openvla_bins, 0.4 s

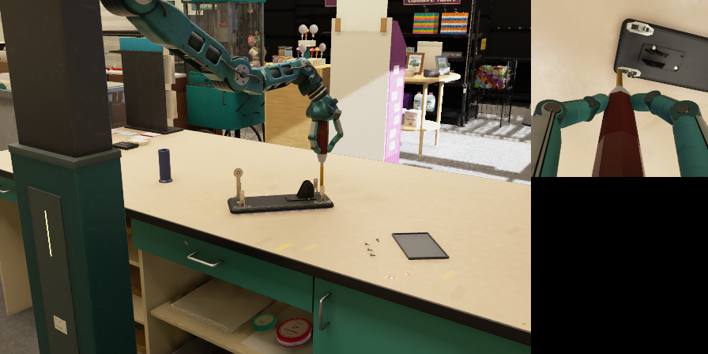R 172 -90 1634, 1 95 31, -99 -4 14, 24, tips 0 -21 151, 18 11 151, -16 9 151. Base. Camera 543, -1 -96 -28

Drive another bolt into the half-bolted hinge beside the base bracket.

128 132 129 128 128 128 15 128 128 128 128 128 128 128 128 128 128 128 128
